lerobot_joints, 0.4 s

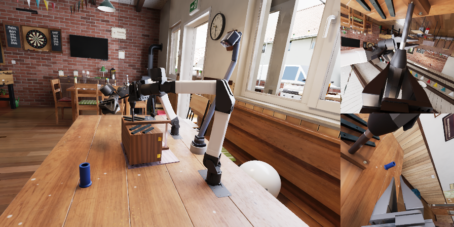R joints 11 28 78 24 29 74, 498 -41 243, 20 93 -31, 40 22 89, 14. L joints 43 -5 100 7 88 1, 407 -25 309, 70 -68 -21, 69 72 -2, 34. Camera 474 923 483, -28 -93 -24, -96 27 7
{"right_j1.pos": 11.2, "right_j2.pos": 28.1, "right_j3.pos": 77.5, "right_j4.pos": 24.4, "right_j5.pos": 29.2, "right_j6.pos": 73.8, "right_grip.pos": 19, "left_j1.pos": 42.5, "left_j2.pos": -5.0, "left_j3.pos": 100.4, "left_j4.pos": 6.9, "left_j5.pos": 88.5, "left_j6.pos": 0.6, "left_grip.pos": 46}

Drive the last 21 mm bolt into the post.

{"right_j1.pos": 11.2, "right_j2.pos": 28.1, "right_j3.pos": 77.5, "right_j4.pos": 24.4, "right_j5.pos": 29.2, "right_j6.pos": 73.8, "right_grip.pos": 19, "left_j1.pos": 42.4, "left_j2.pos": -4.7, "left_j3.pos": 100.4, "left_j4.pos": 7.0, "left_j5.pos": 88.5, "left_j6.pos": 0.9, "left_grip.pos": 31}
